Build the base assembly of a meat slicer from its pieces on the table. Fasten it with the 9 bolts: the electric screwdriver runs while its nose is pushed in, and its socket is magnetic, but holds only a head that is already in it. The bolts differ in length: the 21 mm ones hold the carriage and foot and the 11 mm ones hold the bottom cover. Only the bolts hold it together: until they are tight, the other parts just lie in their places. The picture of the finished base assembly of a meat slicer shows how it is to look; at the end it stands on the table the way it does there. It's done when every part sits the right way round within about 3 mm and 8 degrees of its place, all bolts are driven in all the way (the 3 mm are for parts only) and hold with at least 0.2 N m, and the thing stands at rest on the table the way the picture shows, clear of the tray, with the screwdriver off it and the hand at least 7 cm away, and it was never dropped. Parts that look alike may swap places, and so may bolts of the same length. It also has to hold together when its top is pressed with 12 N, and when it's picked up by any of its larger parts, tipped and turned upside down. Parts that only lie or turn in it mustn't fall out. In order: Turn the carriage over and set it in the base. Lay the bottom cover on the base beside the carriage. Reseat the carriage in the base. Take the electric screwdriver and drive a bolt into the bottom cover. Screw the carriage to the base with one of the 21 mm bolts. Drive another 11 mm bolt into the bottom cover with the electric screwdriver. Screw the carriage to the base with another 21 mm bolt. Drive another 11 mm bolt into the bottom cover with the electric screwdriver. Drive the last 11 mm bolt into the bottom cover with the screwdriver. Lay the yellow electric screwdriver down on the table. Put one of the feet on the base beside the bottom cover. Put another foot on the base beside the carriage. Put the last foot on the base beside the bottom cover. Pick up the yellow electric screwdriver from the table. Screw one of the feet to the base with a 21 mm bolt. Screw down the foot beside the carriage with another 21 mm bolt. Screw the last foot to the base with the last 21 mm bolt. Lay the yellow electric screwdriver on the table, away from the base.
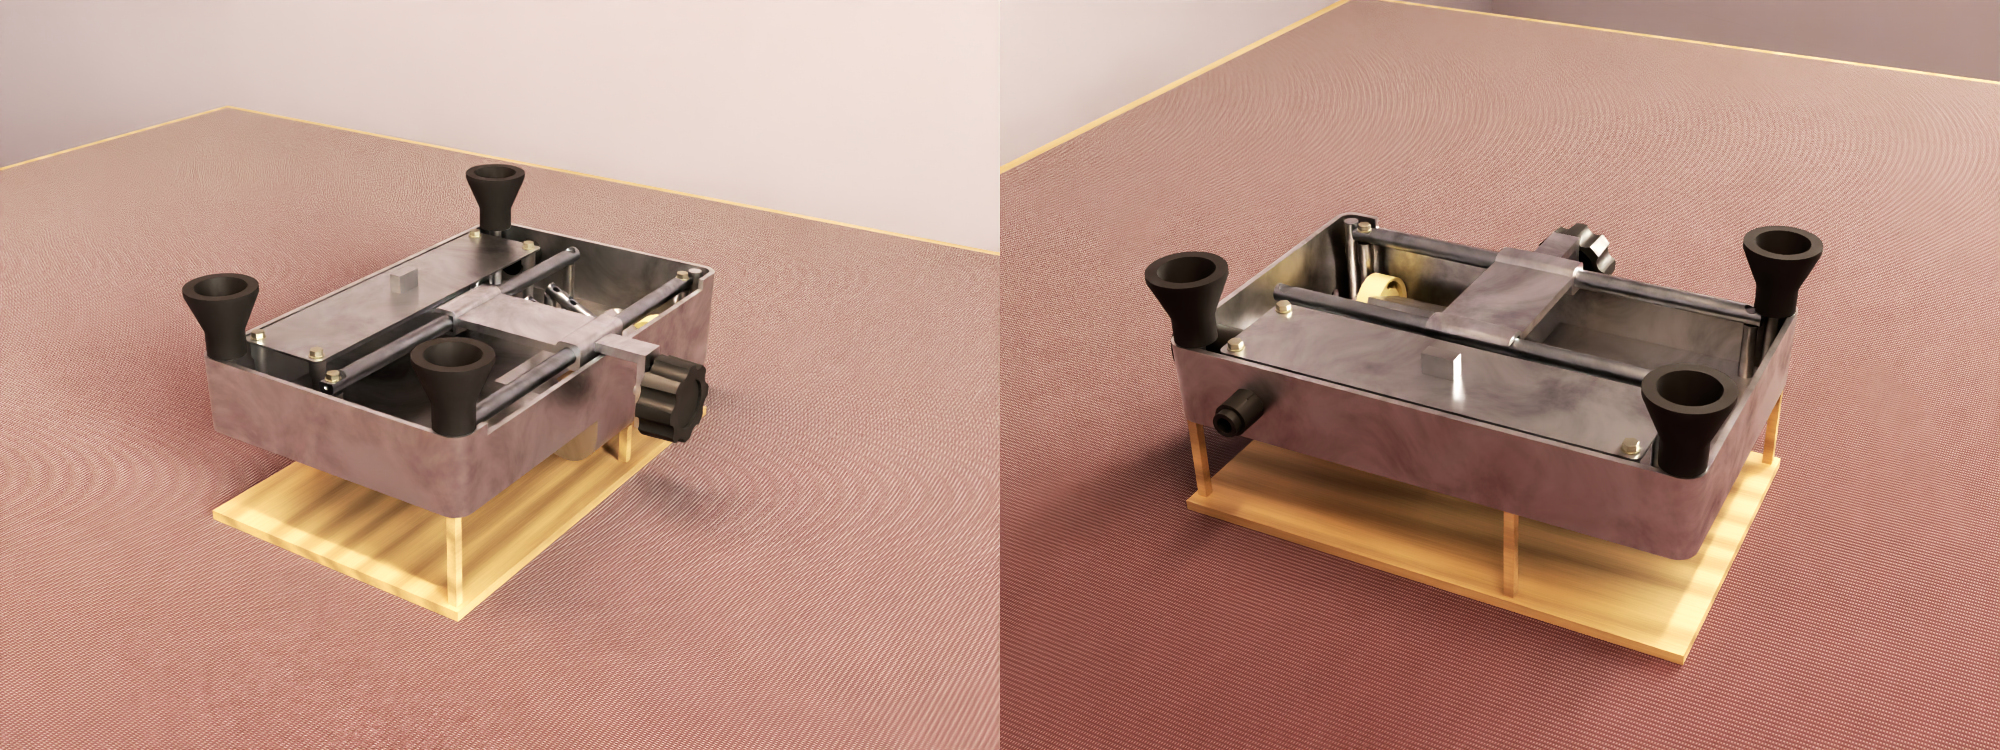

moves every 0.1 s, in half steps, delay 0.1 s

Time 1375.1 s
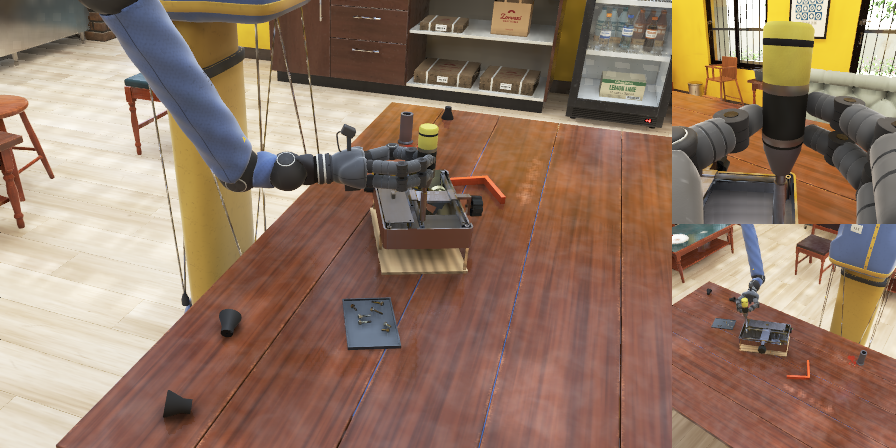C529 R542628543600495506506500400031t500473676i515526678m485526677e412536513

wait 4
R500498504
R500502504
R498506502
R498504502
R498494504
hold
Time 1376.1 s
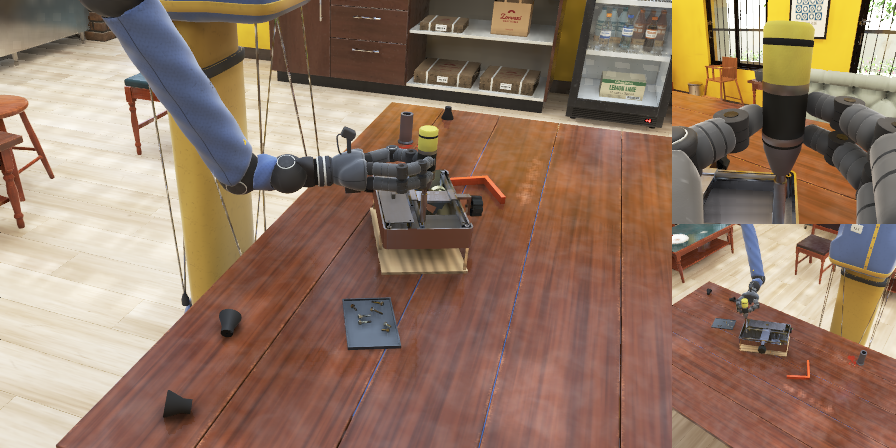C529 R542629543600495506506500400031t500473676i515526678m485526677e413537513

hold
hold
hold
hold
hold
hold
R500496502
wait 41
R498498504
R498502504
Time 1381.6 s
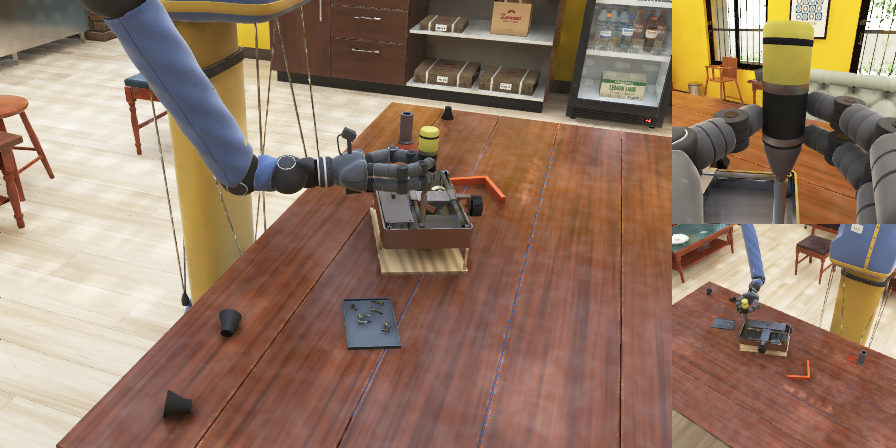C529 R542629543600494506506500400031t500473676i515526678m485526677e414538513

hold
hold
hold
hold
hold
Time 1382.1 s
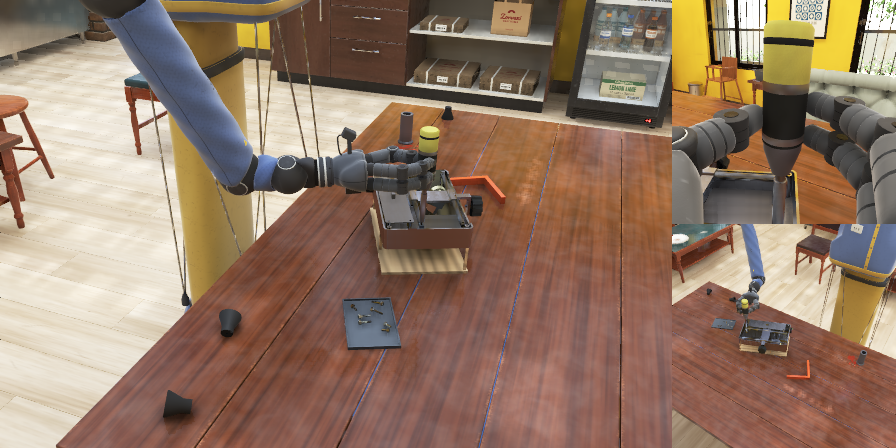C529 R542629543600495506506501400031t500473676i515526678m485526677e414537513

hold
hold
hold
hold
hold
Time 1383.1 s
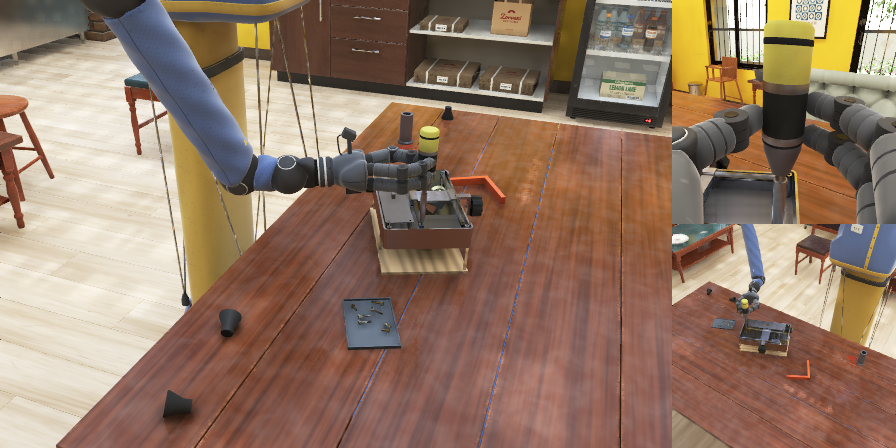C529 R542629543600495506506501400031t500473676i515526678m485526677e414537513

hold
hold
hold
hold
hold
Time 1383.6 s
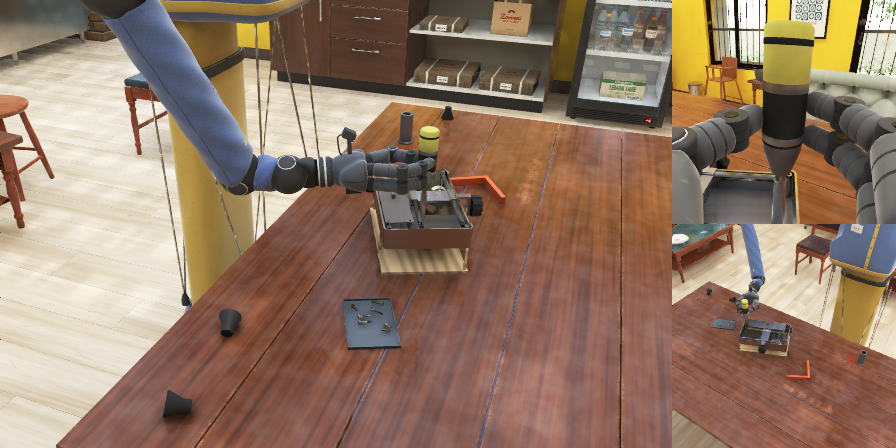C529 R542629543600495506506501400031t500473676i515526678m485526677e414537513

hold
hold
hold
hold
hold
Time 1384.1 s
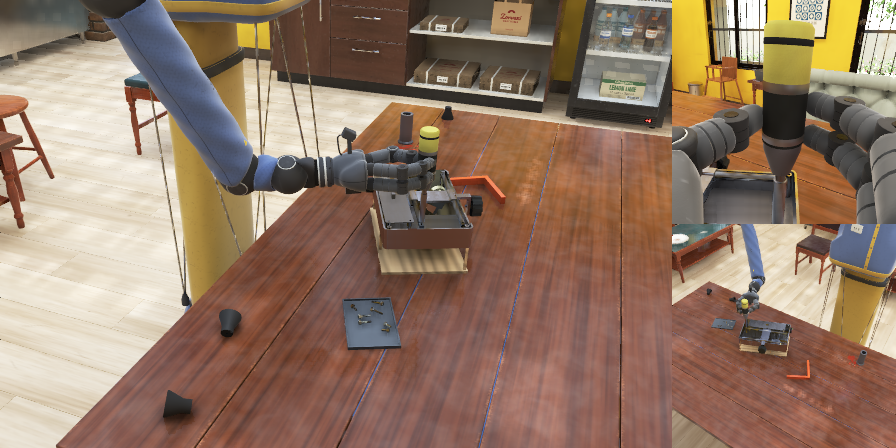C529 R542629543600495506506501400031t500473676i515526678m485526677e414537513

hold
hold
R498500502
R498492502
R498486502e502490500
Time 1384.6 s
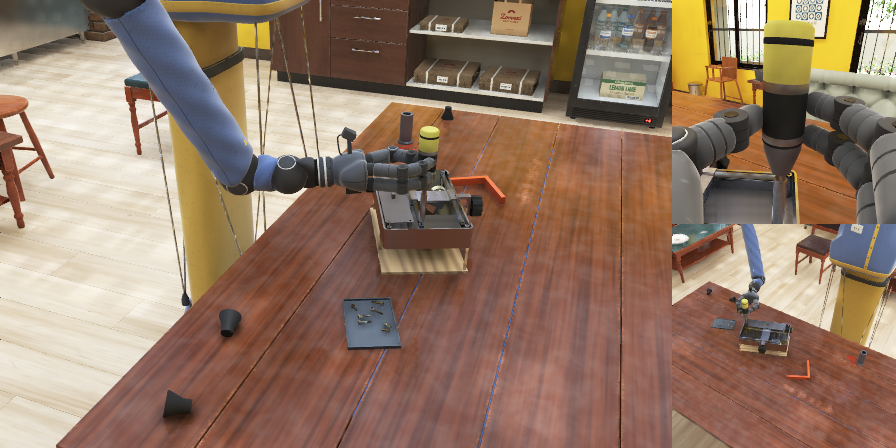C529 R542629543600495506506501400031t500473676i515526678m485526677e413537513

R498486502
hold
R498496504
hold
hold
hold
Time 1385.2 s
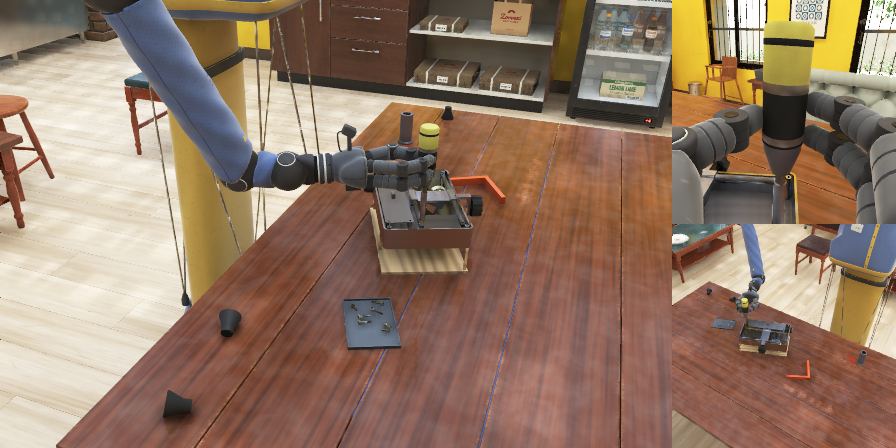C529 R542628543600495506506500400031t500473676i515526678m485526677e413535513

hold
hold
hold
hold
hold
hold
hold
hold
hold
hold
hold
hold
hold
hold
hold
hold
hold
hold
hold
hold
hold
hold
hold
hold
hold
hold
hold
hold
hold
hold
hold
hold
hold
hold
hold
hold
hold
hold
Ri500485496
hold
hold
hold
hold
Ri500484495
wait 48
R498488502
R498482502
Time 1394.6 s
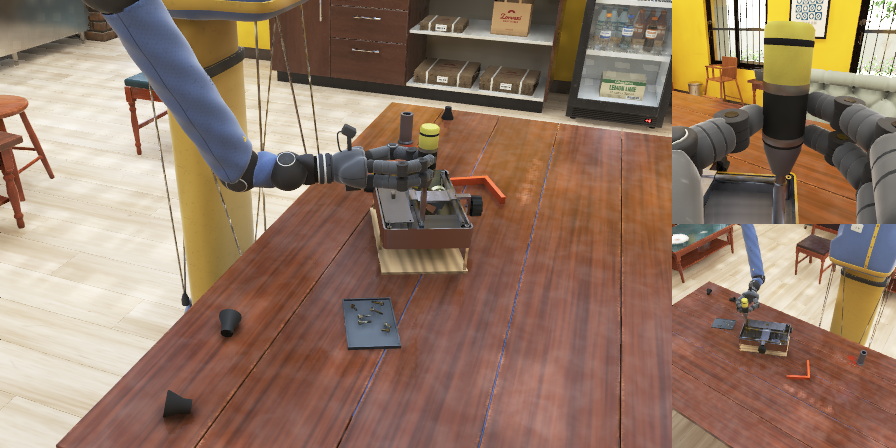C529 R542628543600495506506500400031t500473676i515527678m485526678e413536513

R498478504
R498478504
R498474500
R498468500
R494458502496498502500
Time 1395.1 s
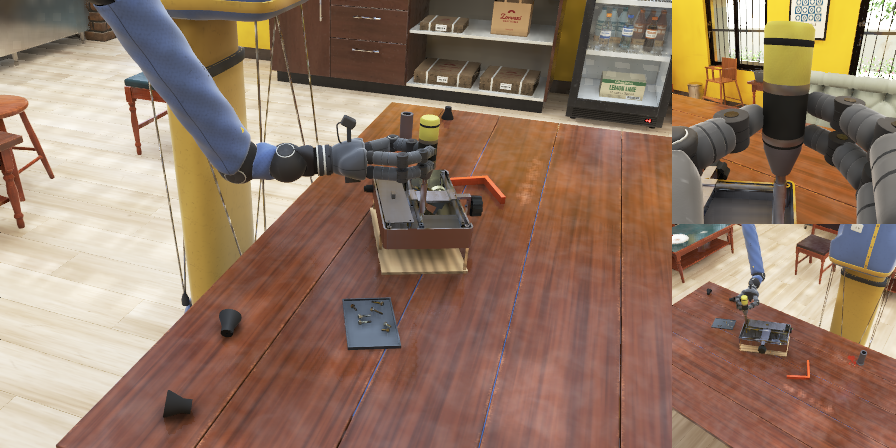C529 R542622543600495506506500400031t500473676i515527678m485526678e410532513

R486452504494498508500
R466450508488496516500
R446454514480492524500
R436460515476490528500
R434466513478488528500
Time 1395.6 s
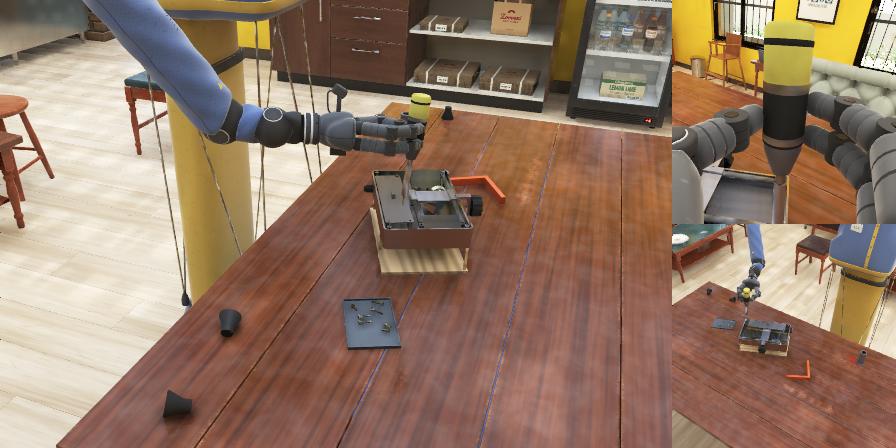C529 R534612544599510509510490401031t500473676i515527678m485526678e395516514

R436476513478488528500
R438488513478486530500
R442496512478486530500
R444502512480486530500
R448510510480484530500
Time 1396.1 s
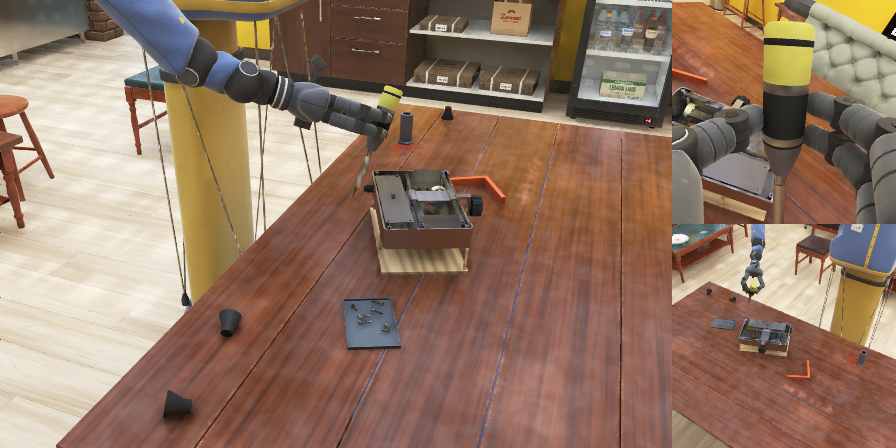C529 R518610548592537514525476406030t500473676i515526678m485526678e372494522

R452516510480484530500
R454522510482484530500e474474516
R456524514482484530500
R460528512482484530500
R460536512484484532500
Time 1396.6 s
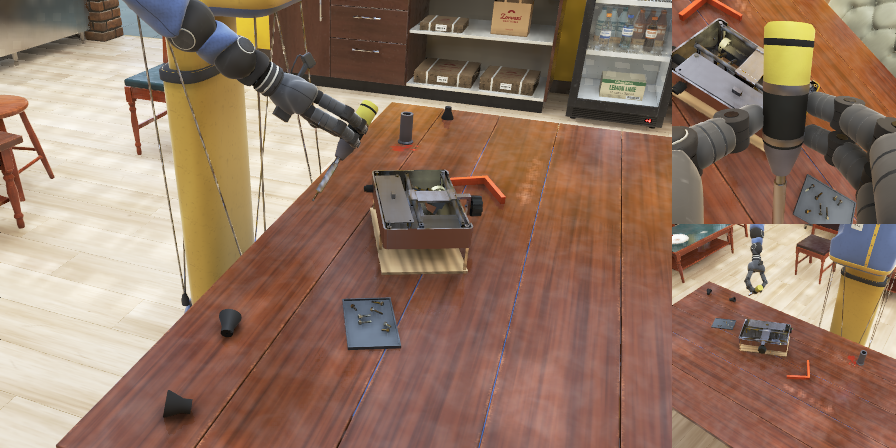C529 R505617551576563518545469416031t500473676i515526678m485526678e363484527

R466538508484482532500
R468542508484482532500
R474548508484484532500
R480552510486484532500
R482558510486484532500
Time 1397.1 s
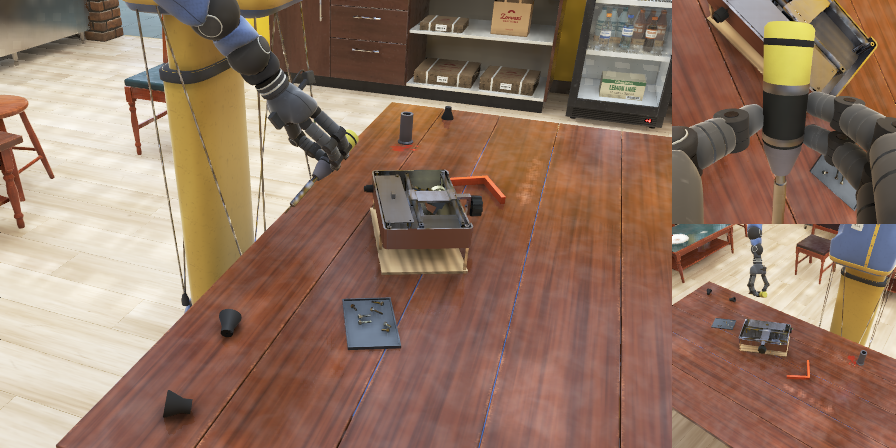C529 R496630552552584517565474429031t500473676i515526678m485526678e368485524

R480564508486484532500
R482572506486486532500
R484578506488488532500
R486586508488488532500
R490590508488488530500
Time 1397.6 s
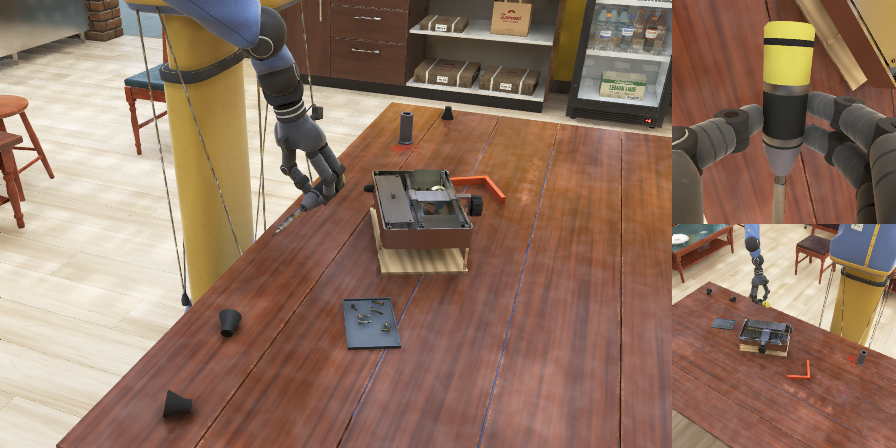C529 R490651553524596512580488441031t500473676i515526678m485527678e385500516

R494586508490490526500
R494578508490492522500
R496566506492494516500
R500556504
R500544504
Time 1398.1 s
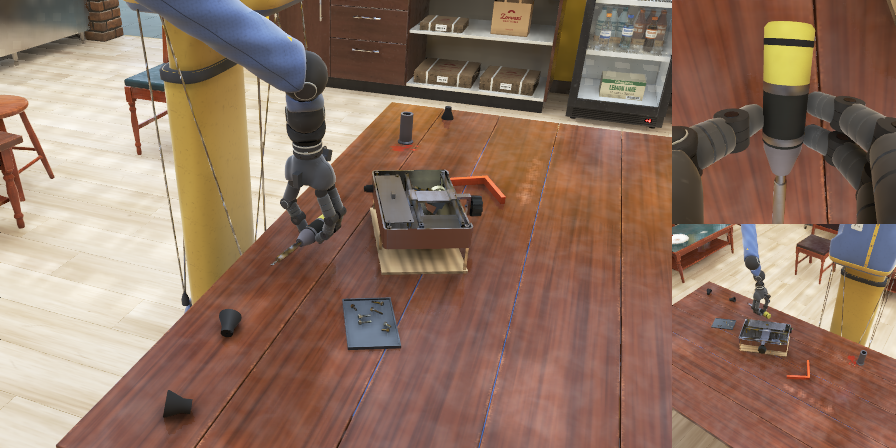C529 R488673554504600506585500448031t500473676i515526678m485527678e405519512

R500534504
R500518504
hold
hold
hold
hold
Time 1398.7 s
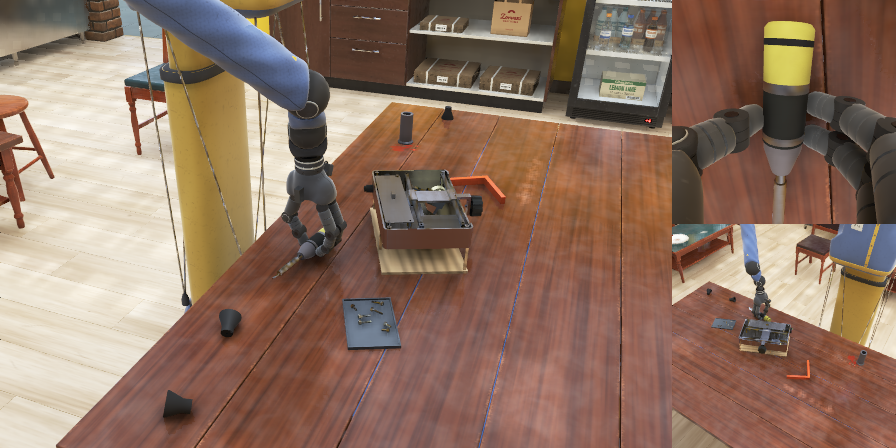C529 R488680554504600505585500448031t500473676i515526678m485527678e409525512

R500496502500500502500
hold
R500498502
R500500502
R502502502
R504502502
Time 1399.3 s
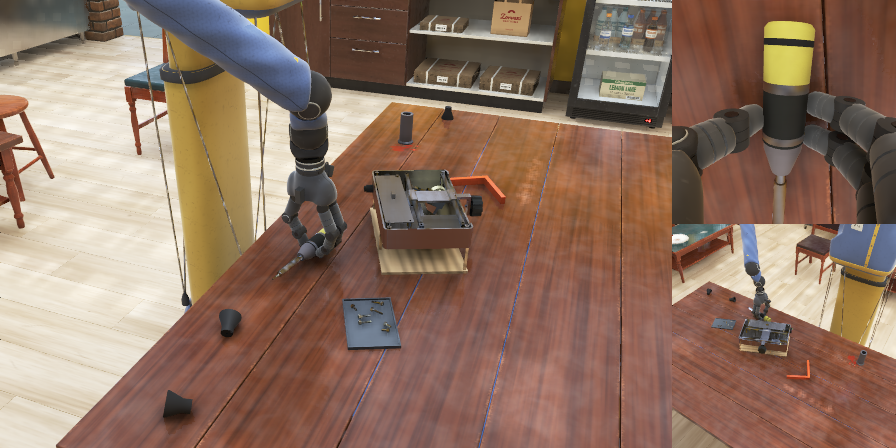C529 R488681554503600506585501448031t500473676i515526678m485527678e409525512

R502504502
R498504502
R498504502
R498494502
hold
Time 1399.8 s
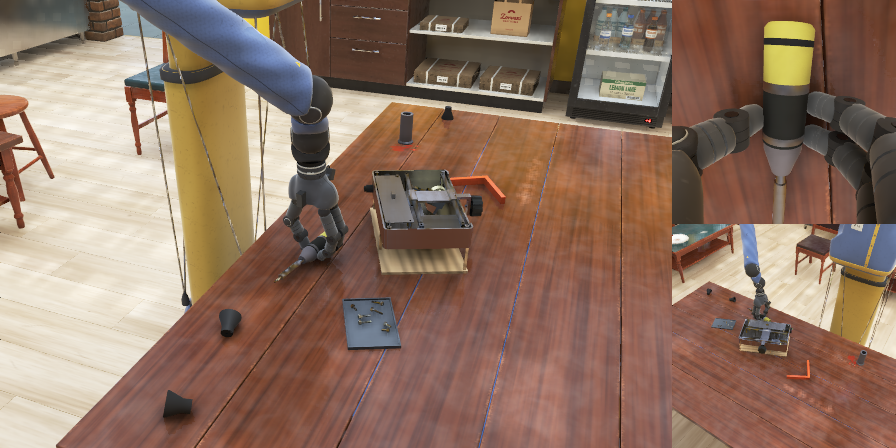C529 R489683554503600506585500448031t500473676i515526678m485527678e410527512

hold
hold
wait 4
R498498502t500519493i500485496m500485496
Rt500509497i500493498m500493498
Rt500499500i500501500m500501500
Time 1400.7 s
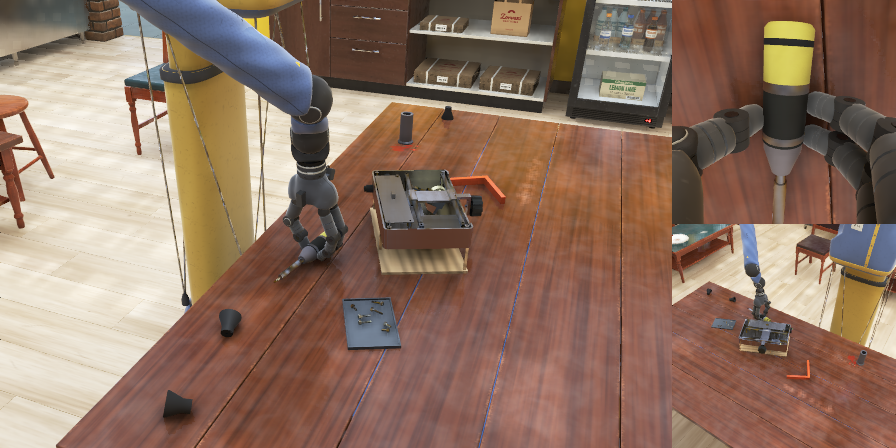C529 R489683554503600506585500448031t500473676i515526678m485527678e410527512

Rt500498500i500502500m500502500
Rt500497500i500503500m500503500
Rt500497500i500504500m500504500
Rt500492500i500507500m500507500
R500496504m500505500
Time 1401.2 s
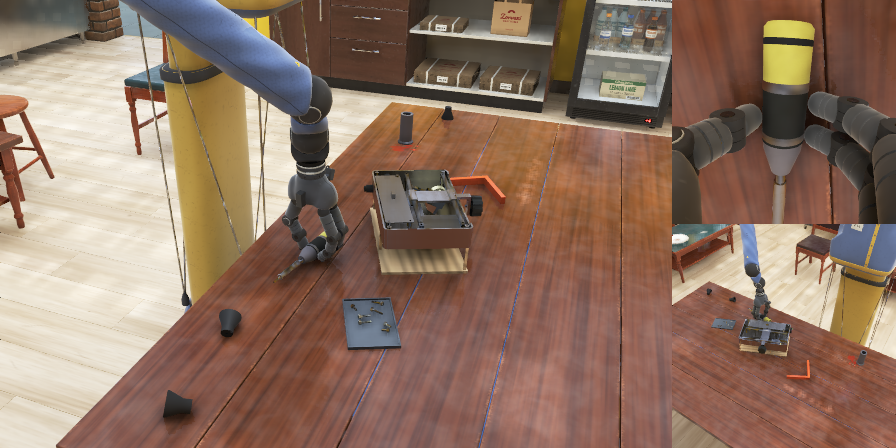C529 R489683554503600505585500448038t500469677i515530678m485530678e410527512

Rt500495500
hold
Rm500501500
hold
hold
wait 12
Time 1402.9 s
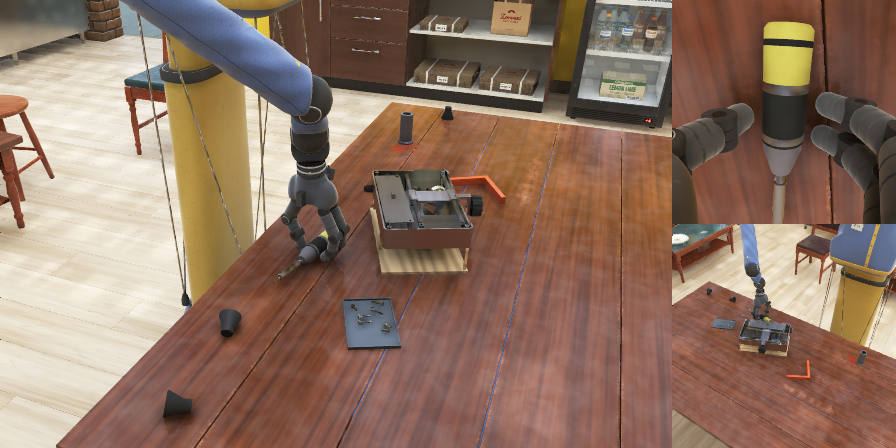C529 R489683555503600505585500448050t500463677i515536678m485535678e410527512

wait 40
R498480502
R500456500t500501500i500499500m500499500
R506434500498494500500t500503499i500497499m500498499
R516424502498486500500t500506499i500495499m500496499
R528424498500478500500t500510498i500492498m500492499
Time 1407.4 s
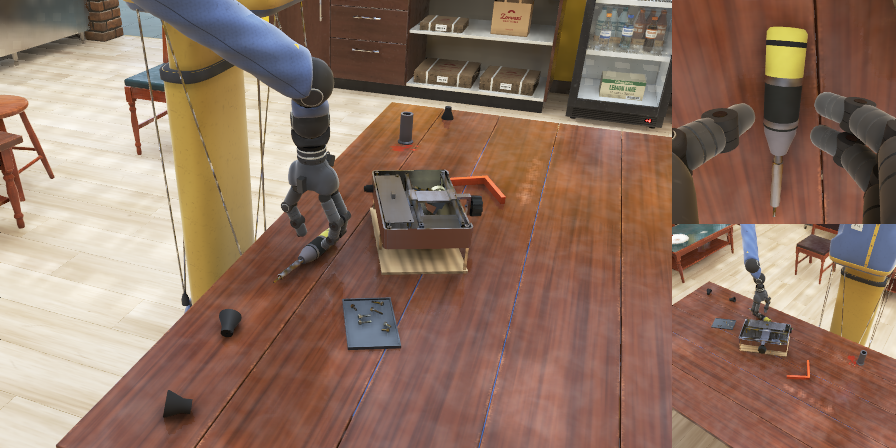C529 R490673554503600505587500451047t500464676i515534678m485534678e408523512

R536428496500468500500t500513497i500490498m500490498
R542428500498464500500t500514497i500488498m500488498
R542430502498464500500i500490498m500491498
R542436502498462502500t500503500i500496500m500496500
R540444502498462502500t500493504i500504503m500504503
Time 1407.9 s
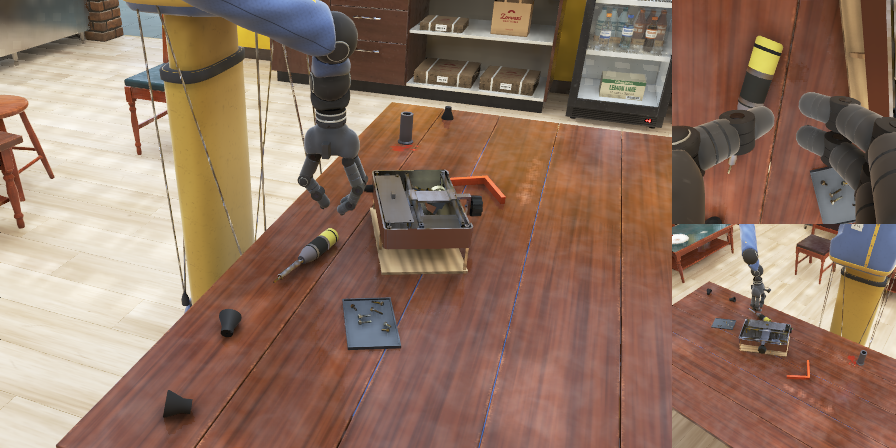C529 R500654553503600505598498479017t500481673i515520675m485521675e408518511

R542454500498462500500m500505503
R540462498500464500500t500496503i500502502m500503502
R540466498500464500500t500501500i500499500m500499500e530498496
R538470500498462500500t500506499i500496499m500496499
R538472500498462500500t500510497i500492498m500492498
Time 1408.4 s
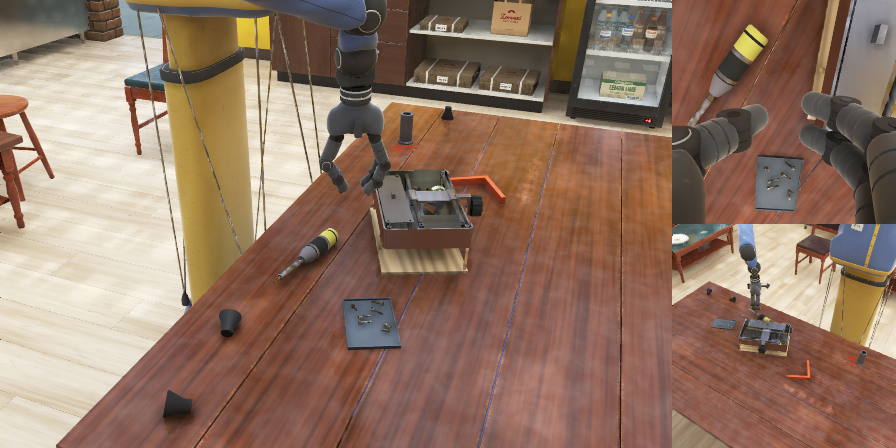C529 R511643552501600505599498514026t500476677i515523678m485524678e416518510

R536478502498464500500t500513496i500490497m500490497
R538478502498464500500t500513495i500488497m500489497
R538478502498464500500t500511496i500490497m500491497
R540480502498464498500i500493498m500493498
R538486500498462498500i500496499m500495499
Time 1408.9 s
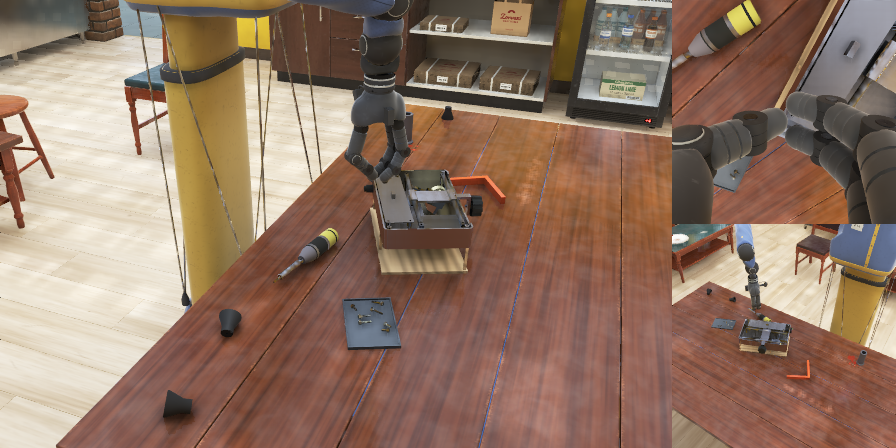C529 R521638552501600504588498547000t500493671i515510674m485511674e425520509

R538490500498462500500t500503500i500497500m500496500
R538490502498464500500
R538492502498464500500t500504500i500496500m500497500
R540494502498464498500t500505499i500495499m500495499e538498500
R540498502498462498500t500504499m500496499e542486500
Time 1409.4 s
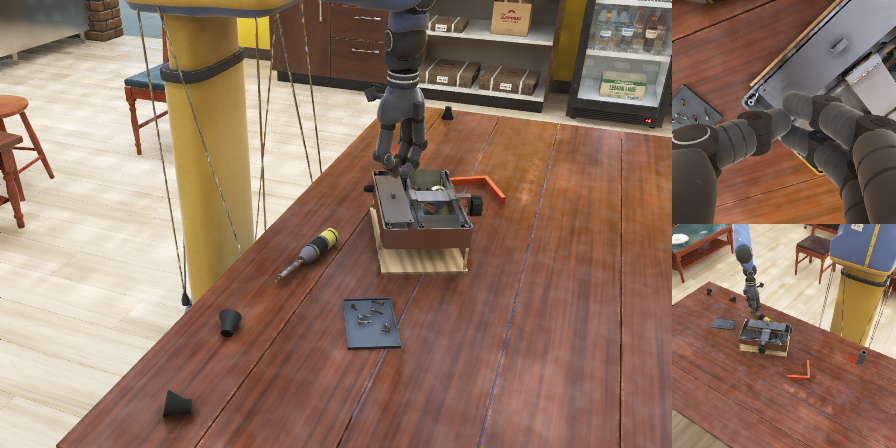C529 R532636551500600503566498575000t500495672i515507675m485508675e435523510

R540500502498462498500t500491505i500506503m500505504
R538506502498464498500i500506503m500505503
R538512502498464498500
R540516500498464498500m500502501
R540524498498464500500
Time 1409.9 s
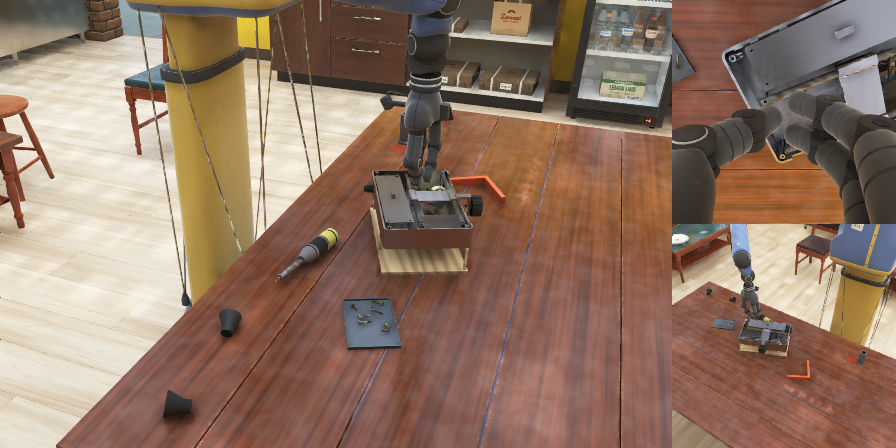C529 R543638551501600502537498593003t500487677i515512678m485512678e446523510

R540532500498464500500e542514508
R538536502498466498500
R534532502498470498500
R526528502498474498500
R520520502498480498500
